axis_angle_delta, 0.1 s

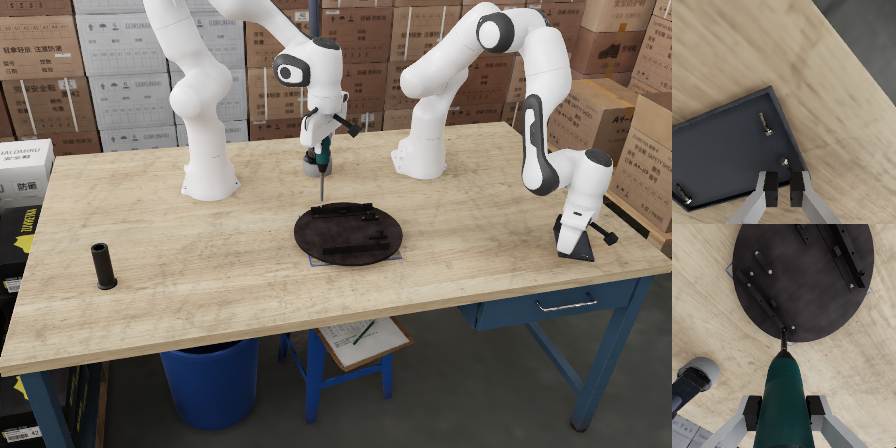R 295 -58 245, 0 0 -100, 75 -67 0, 36. L 609 578 28, -1 0 -100, 67 -74 0, 9. Camera 1710 -426 961, -80 23 -56, 26 97 4

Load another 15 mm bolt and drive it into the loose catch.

right position: 0.1 0.2 -0.1; gripper: 2.7
left position: 0.0 0.0 -0.2; gripper: 1.0
